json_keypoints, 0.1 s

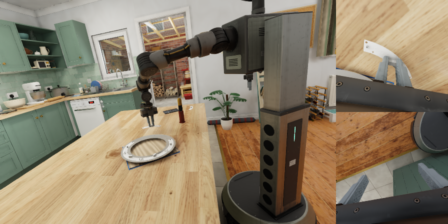R 421 -309 144, 0 0 -100, -76 65 0, 110. L 377 621 56, 0 0 -100, 13 -99 0, 17. Base. Camera -700 818 440, 92 -28 -28, -33 -93 -15
{"right": {"points": [420.2, -308.8, 264.4, 469.9, -351.2, 144.6, 371.1, -266.8, 144.2]}, "left": {"points": [377.2, 621.0, 175.9, 379.8, 603.3, 55.8, 374.8, 639.7, 56.0]}, "base": [0.0, 0.0, 0.000]}

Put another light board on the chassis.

{"right": {"points": [420.5, -309.0, 264.2, 470.2, -351.4, 144.4, 371.4, -267.0, 144.0]}, "left": {"points": [336.9, 653.1, 177.7, 339.7, 644.0, 57.6, 334.1, 663.2, 57.7]}}
